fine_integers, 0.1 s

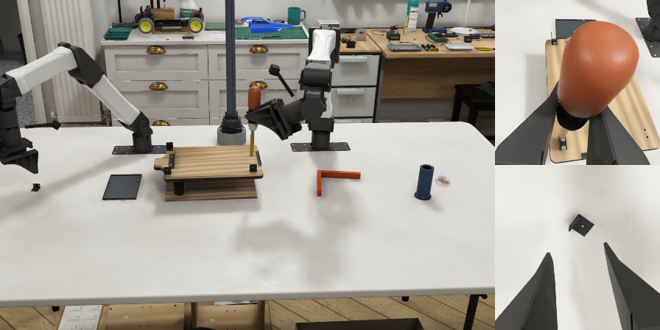R 322 -587 71, 0 0 -100, 74 67 0, 48. L 385 42 251, -13 -89 -45, -98 19 -9, 29. Camera 1876 -40 835, -90 5 -44, 5 100 0
32228,-58662,7113,-12754,-28685,17,4792,38548,4205,25123,13340,-17136,9276,2919

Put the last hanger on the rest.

31817,-58141,6525,-13719,-28137,243,4058,39943,6003,25273,13897,-16814,9569,1898
